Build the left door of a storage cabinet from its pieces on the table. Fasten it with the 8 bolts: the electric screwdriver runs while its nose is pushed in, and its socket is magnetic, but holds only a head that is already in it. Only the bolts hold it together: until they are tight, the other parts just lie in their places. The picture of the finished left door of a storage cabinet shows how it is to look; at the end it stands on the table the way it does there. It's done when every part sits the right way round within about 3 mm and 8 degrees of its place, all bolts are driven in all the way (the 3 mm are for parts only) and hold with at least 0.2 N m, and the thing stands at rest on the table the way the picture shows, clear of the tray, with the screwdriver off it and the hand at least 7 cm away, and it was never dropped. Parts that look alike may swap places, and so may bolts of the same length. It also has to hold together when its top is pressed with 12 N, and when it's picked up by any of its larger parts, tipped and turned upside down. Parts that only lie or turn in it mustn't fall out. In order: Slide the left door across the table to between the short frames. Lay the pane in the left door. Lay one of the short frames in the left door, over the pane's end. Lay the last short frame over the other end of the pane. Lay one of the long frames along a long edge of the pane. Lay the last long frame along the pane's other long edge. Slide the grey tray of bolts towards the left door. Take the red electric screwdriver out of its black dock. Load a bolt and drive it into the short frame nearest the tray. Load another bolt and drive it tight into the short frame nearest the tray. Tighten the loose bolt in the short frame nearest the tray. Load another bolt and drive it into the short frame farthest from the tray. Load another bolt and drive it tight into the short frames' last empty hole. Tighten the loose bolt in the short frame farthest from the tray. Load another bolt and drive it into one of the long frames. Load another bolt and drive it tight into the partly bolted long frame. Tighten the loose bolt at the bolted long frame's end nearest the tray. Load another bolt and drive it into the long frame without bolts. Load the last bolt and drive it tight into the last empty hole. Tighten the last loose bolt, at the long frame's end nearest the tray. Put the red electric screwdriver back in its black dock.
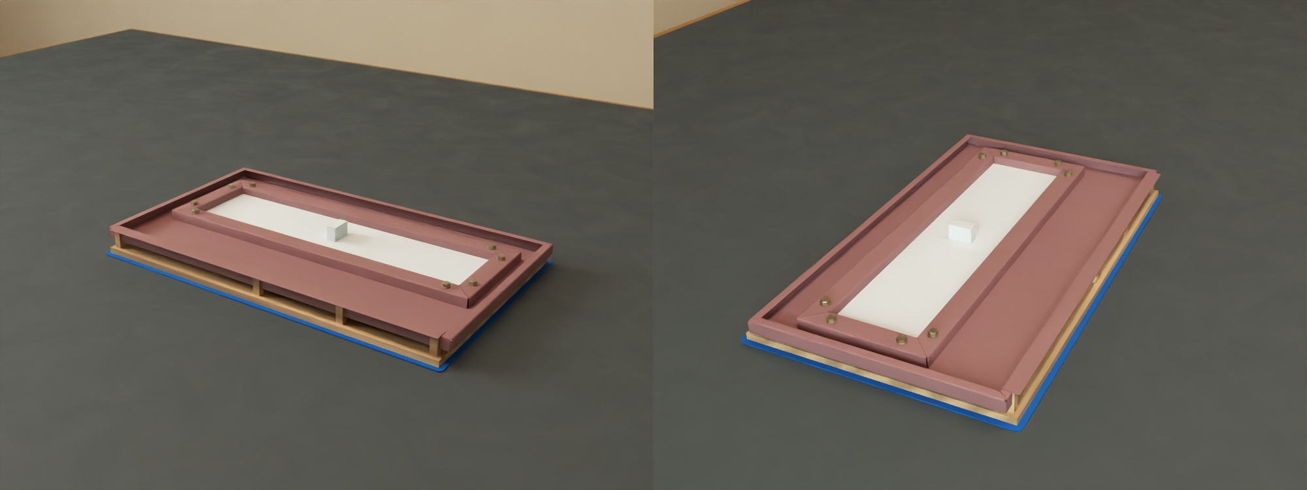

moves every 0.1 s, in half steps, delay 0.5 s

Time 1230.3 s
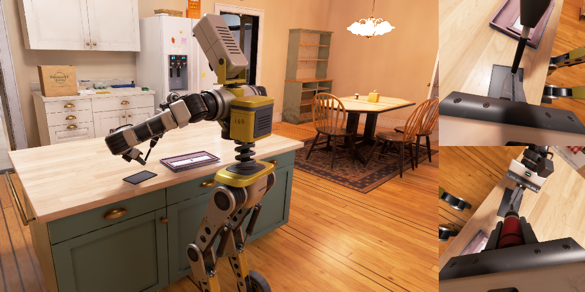C517 R417601630464582456407468517035e504568679 L403633614543574552577500436002e407575520

R500500498483538479500
R502500499487526486500
R502500499494512492500
R500500498499502498500
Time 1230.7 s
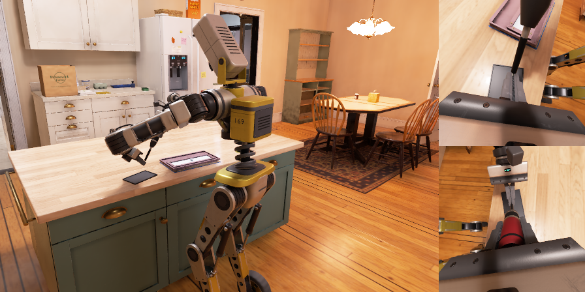C517 R417601630463582456420496560035e504568679 L403633614543574552577500436001e406575520

hold
hold
hold
hold
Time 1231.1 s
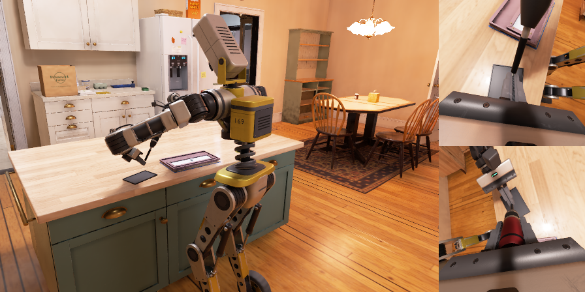C517 R417601630463582456439514578035e504569679 L403632614543574552577500436002e407575520

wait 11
L500498500500500500514
L500500500500500500508
hold
hold
hold
R501492502
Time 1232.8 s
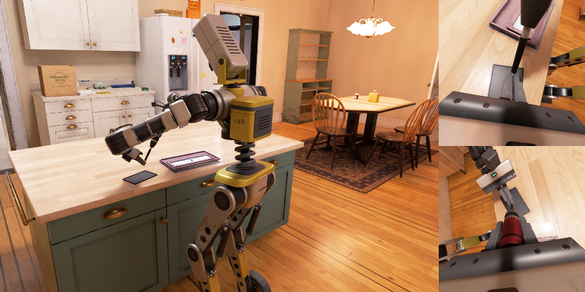C517 R417601630463582456439514578035e504569679 L403633614543574552577500436002e406575520

R503490505 L500500500
R513486516504496501500 L500498494498500501500
R526484527508490502500 L498496485495500505500
R540486543515480504500 L496492466489502510500
